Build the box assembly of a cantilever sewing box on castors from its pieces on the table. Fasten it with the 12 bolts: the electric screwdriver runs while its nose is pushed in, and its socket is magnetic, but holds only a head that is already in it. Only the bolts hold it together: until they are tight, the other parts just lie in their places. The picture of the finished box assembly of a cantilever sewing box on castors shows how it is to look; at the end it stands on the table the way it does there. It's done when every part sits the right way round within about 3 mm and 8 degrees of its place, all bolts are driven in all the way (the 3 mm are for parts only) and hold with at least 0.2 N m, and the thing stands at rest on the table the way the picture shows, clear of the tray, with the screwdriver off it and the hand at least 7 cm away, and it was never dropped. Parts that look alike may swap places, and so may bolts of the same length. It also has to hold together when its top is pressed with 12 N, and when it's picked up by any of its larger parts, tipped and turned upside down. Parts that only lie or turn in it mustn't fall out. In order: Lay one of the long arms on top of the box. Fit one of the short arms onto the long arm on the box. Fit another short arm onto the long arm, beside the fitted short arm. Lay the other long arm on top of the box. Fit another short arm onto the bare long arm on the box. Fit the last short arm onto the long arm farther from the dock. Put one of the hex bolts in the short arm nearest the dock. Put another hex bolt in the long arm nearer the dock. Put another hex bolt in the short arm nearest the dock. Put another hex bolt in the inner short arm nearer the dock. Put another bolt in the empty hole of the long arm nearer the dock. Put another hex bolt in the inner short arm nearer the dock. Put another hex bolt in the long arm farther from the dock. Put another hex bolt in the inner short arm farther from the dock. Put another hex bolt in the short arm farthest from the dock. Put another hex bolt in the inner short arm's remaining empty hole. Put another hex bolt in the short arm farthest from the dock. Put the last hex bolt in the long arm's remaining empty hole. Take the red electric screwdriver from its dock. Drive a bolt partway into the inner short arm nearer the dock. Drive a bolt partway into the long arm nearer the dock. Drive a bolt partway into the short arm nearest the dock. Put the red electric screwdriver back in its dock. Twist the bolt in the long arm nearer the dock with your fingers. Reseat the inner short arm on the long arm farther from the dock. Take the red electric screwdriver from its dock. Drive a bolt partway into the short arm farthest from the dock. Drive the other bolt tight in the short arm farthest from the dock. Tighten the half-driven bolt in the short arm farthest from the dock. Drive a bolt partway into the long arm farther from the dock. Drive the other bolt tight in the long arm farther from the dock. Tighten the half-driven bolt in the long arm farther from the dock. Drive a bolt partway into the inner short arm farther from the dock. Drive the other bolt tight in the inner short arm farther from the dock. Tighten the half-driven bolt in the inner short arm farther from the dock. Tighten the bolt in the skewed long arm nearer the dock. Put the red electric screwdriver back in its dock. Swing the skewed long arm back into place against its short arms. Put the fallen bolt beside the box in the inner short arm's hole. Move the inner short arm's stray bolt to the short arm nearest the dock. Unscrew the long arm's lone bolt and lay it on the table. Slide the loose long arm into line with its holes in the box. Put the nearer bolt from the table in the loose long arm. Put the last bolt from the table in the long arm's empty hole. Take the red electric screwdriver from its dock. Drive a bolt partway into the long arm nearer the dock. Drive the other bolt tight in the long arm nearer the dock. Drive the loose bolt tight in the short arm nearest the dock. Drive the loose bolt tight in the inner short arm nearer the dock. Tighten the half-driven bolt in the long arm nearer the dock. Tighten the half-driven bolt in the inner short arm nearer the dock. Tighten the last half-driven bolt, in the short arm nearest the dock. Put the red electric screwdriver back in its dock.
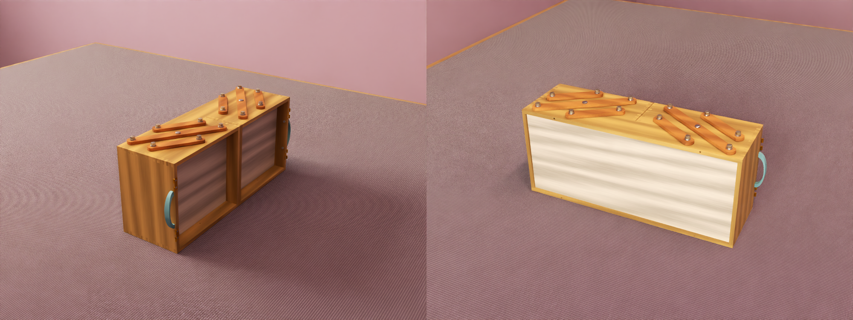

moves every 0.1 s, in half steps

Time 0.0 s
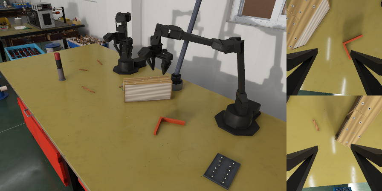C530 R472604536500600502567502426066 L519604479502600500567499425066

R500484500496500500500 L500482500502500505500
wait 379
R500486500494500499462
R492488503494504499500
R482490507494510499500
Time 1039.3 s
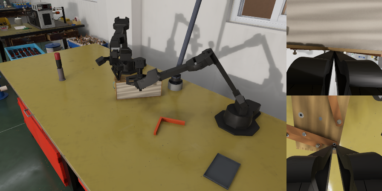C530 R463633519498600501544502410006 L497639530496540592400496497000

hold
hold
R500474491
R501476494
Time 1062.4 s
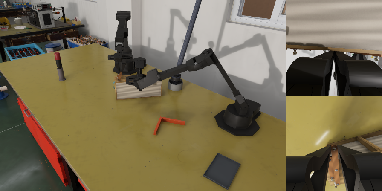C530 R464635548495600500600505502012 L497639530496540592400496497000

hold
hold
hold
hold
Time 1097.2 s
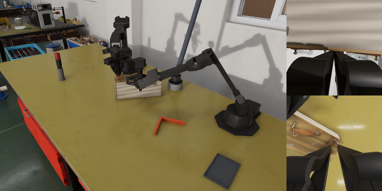C530 R464627520497600501428499430012 L497639530496540592400497497000

hold
hold
hold
hold
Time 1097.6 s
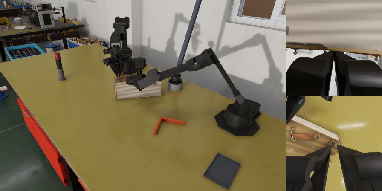C530 R464627519497600501425499434012 L497639530496540592400497497000

hold
hold
hold
hold
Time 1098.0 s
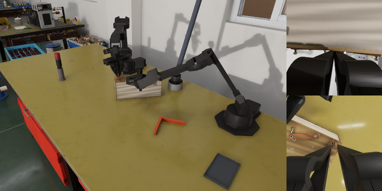C530 R464627519497600501425499434012 L497639530496540591400497497000

hold
hold
hold
hold
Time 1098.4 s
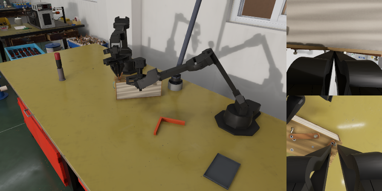C530 R464627519497600501425499434012 L497639530496540591400497497000

hold
hold
hold
hold
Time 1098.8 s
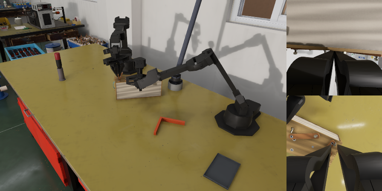C530 R464627519497600501425499434012 L497639530496540591400497497000

hold
hold
hold
hold
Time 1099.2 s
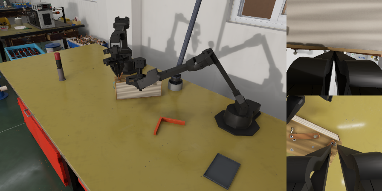C530 R464627519497600501425499434012 L497639530496540591400497497000

hold
hold
hold
hold
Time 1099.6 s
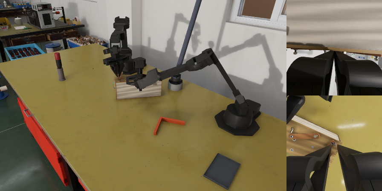C530 R464627519497600501425499434012 L497639530496540591400497497000

hold
hold
hold
hold
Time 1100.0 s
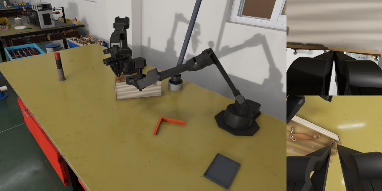C530 R463627519497600501425499434012 L497639530496540591400497497000

hold
hold
hold
hold
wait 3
